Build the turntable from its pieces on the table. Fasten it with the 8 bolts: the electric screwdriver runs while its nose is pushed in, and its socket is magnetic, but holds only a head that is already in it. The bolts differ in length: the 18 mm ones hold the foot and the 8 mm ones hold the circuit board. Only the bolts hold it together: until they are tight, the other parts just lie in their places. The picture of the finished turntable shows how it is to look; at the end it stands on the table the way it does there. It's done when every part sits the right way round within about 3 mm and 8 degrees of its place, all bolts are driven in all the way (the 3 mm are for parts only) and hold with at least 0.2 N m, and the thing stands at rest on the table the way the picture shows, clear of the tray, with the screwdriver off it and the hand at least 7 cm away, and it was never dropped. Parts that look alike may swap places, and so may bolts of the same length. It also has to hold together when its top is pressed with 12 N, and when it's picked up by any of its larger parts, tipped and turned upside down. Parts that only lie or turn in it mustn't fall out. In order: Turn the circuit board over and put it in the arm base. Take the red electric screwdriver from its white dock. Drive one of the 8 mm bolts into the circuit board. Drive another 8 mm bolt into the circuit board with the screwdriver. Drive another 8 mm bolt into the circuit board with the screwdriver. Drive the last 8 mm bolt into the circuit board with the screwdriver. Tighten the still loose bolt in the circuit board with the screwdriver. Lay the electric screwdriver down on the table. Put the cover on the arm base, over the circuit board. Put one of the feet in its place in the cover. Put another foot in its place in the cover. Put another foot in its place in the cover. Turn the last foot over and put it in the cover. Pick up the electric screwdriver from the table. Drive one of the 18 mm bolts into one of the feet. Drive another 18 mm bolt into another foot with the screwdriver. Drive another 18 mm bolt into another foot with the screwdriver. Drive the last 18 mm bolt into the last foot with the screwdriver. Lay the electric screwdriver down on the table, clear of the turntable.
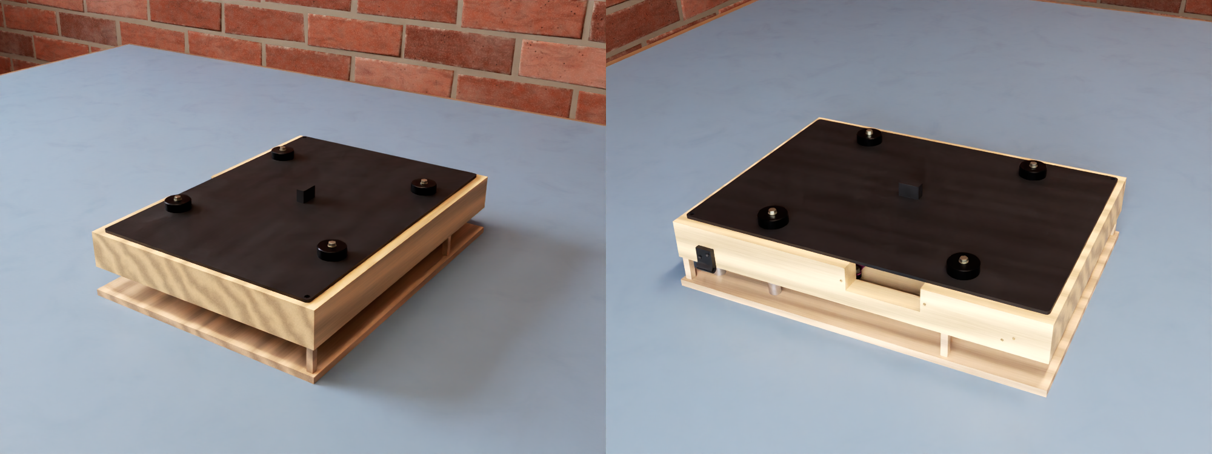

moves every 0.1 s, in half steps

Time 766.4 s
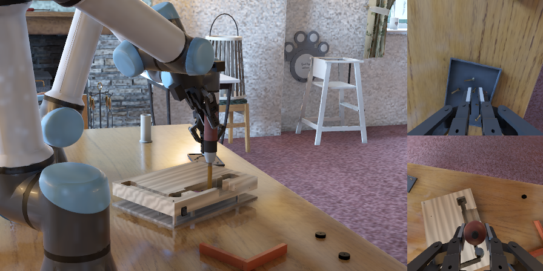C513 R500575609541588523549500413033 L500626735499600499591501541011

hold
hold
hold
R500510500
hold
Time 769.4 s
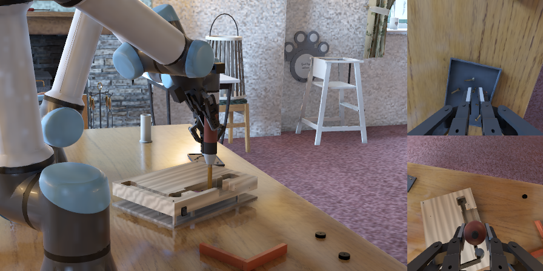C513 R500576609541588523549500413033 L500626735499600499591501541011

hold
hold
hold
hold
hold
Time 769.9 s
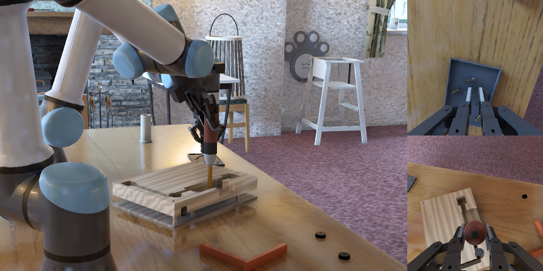C513 R500576609541588523549500413033 L500626735499600499591501541011

hold
hold
hold
hold
hold
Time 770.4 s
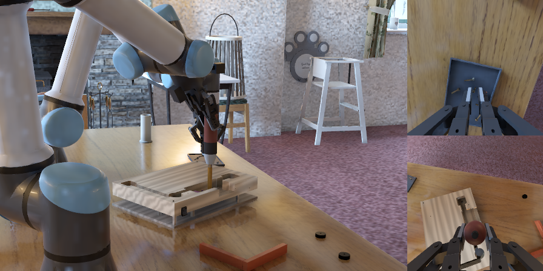C513 R500576609541588523549500413033 L500626735499600499591501541011

hold
hold
hold
hold
hold
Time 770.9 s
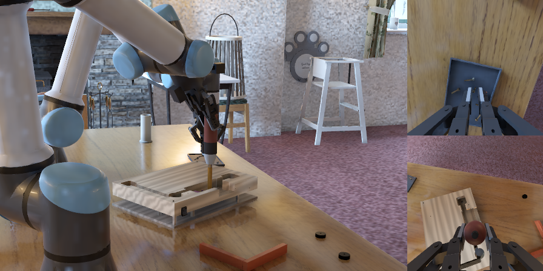C513 R500576609541588523549500413033 L500626735499600499591501541011

hold
hold
hold
hold
hold
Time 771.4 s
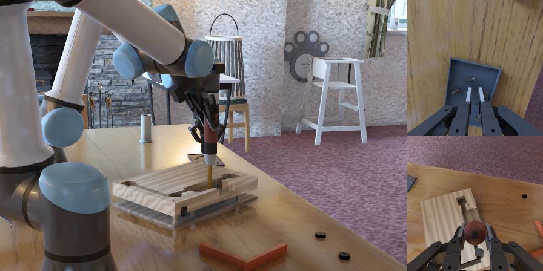C513 R500576609541588523549500413033 L500626735499600499591501541011

hold
hold
hold
hold
hold
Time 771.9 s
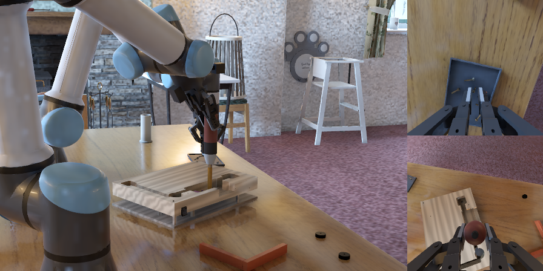C513 R500576609541588523549500413033 L500626735499600499591501541011

hold
hold
hold
hold
hold
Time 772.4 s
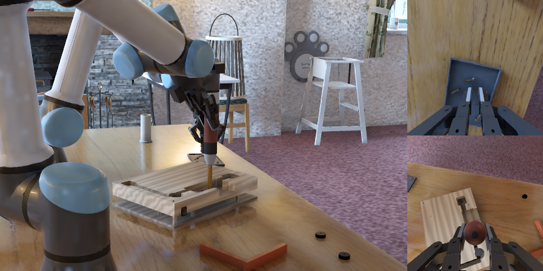C513 R500576609541588523549500413033 L500626735499600499591501541011

hold
hold
hold
hold
hold
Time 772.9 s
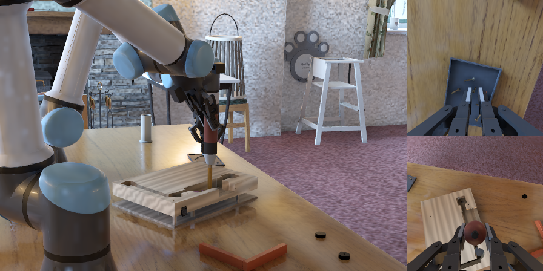C513 R500576609541588523549500413033 L500626735499600499591501541011

hold
hold
hold
hold
hold
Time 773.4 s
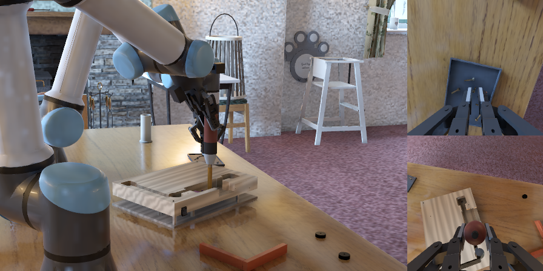C513 R500576609541588523549500413033 L500626735499600499591501541011

hold
hold
hold
hold
hold
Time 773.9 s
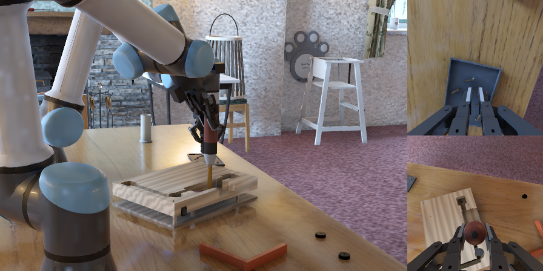C513 R500576609541588523549500413033 L500626735499600499591501541011

hold
hold
hold
hold
hold
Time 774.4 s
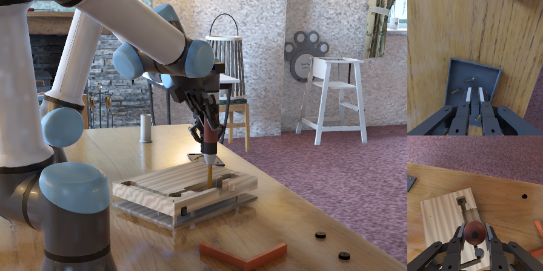C513 R500576609541588523549500413033 L500626735499600499591501541011

hold
hold
hold
hold
R500504500
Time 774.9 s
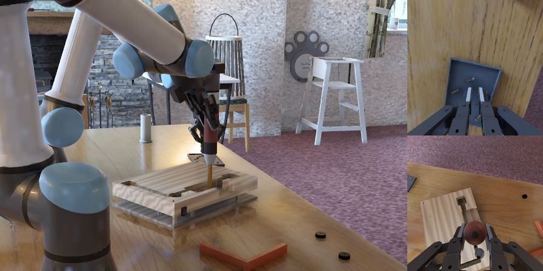C513 R500576609541588523549500413033 L500626735499600499591501541011

R500496500
R500490500
R500486500
R500474500
R498464500
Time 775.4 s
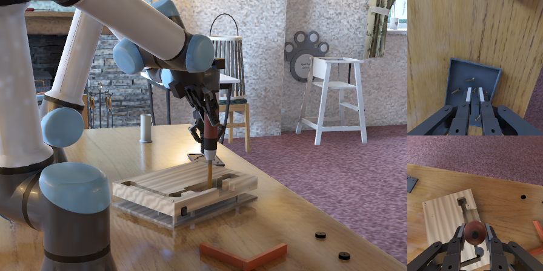C513 R500573609541588523549500413033 L500626735499600499591501541011

R498468498
R500472498
R500484500
hold
hold
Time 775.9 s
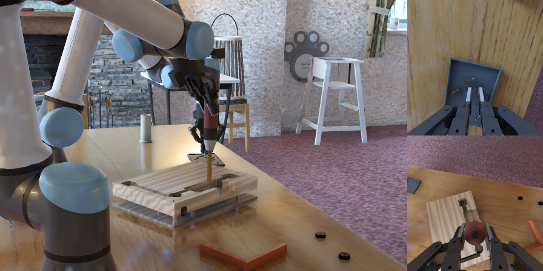C513 R500567609541588523549500413033 L500626735499600499591501541011

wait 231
L500502500
L498504500
L498508498
L498508500
L500508500
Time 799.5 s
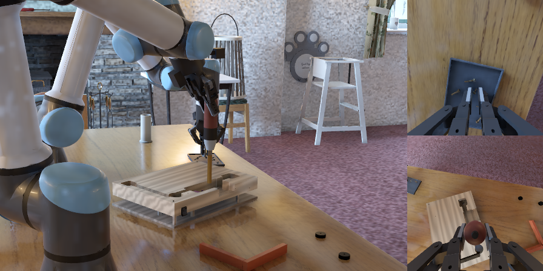C513 R500567609541588523549500413033 L500627734499600499591501541011

L500508500
L500508500
L500508500
L500506500
L500500500
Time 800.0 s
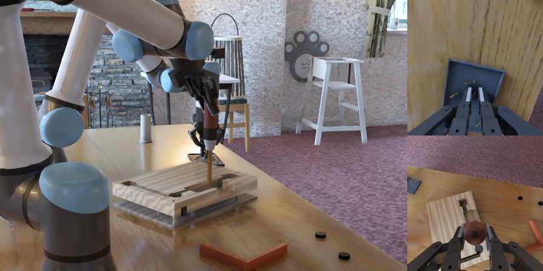C513 R500567609541588523549500413033 L500629734499600499591501541011

hold
L500500500
hold
hold
hold
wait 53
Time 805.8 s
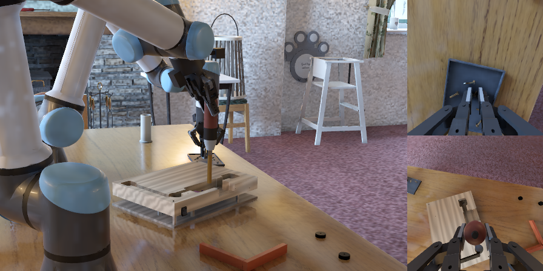C513 R500567609541588523549500413033 L500629734499600499591501541011

L500500500500500500489
hold
hold
hold
L500498498
L498492496
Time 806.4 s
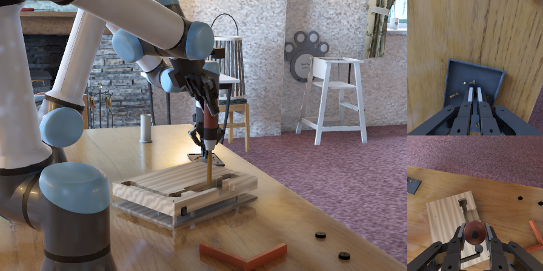C513 R500567609541588523549500413033 L500628734499600499591501541006

L496484492
L494486476
L495494462
L495504462
L495508470
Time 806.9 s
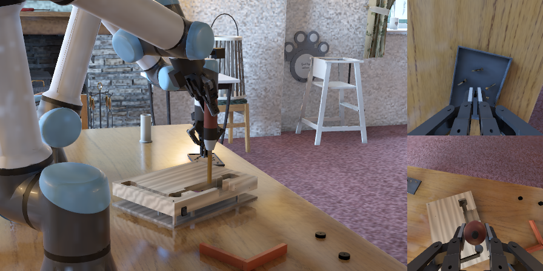C513 R500567609541588523549500413033 L498626727499600499591501541006

L496512482
L498512492
L500508498
hold
hold
